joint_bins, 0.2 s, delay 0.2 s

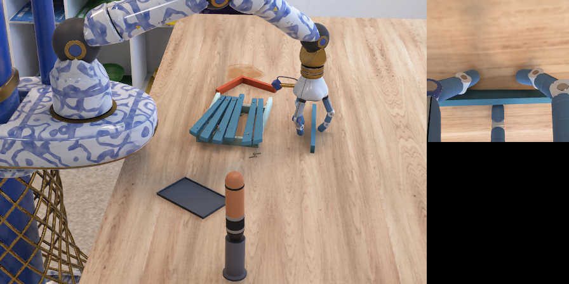R joints -10 65 20 65 -23 54 -23, 613 209 17, 0 0 -100, 56 83 -1, 54, tips 0 -35 146, 30 17 147, -30 17 146. Torso joints 521. Base. Camera 485 -1508 903, -6 87 -48, 100 7 0

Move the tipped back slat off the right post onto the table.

128 125 128 133 128 126 129 97 128 128 128 128 128 128 128 128 128 128 128 128 128
